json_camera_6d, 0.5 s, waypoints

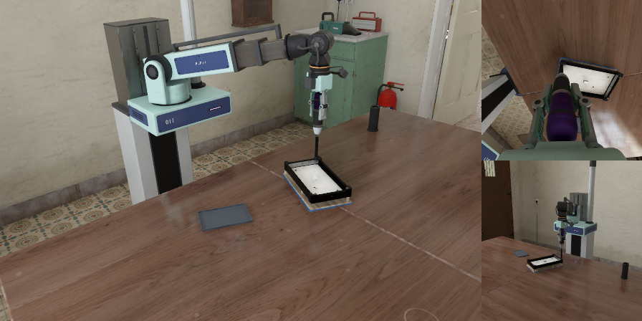R 255 -155 1286, 5 90 44, 47 37 -80, 32. Base. Camera 658, -5 -89 -44
{"arm": {"position": [0.255, -0.155, 1.286], "rotation": [0.882, -0.246, 0.402, 0.469, 0.366, -0.804], "gripper": 0.032}, "base": [0.000, 0.000, 0.000]}

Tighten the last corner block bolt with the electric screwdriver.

{"arm": {"position": [0.255, -0.151, 1.288], "rotation": [0.882, -0.250, 0.400, 0.469, 0.371, -0.801], "gripper": 0.023}, "base": [0.000, 0.000, 0.000]}
